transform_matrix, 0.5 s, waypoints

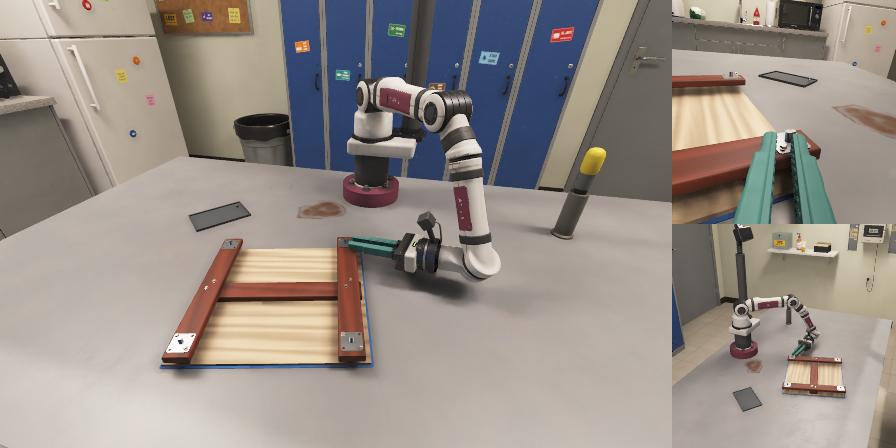R 325 33 43, -18 -98 -12, -98 18 0, 12. Camera 867 158 434, -81 -26 -52, -29 96 -2
matrix: -0.019 -0.984 -0.177 0.325 -0.114 0.178 -0.977 0.033 0.993 0.002 -0.116 0.043; gripper: 0.012

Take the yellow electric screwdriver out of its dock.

matrix: -0.023 -0.984 -0.176 0.326 -0.135 0.178 -0.975 0.039 0.991 0.001 -0.137 0.051
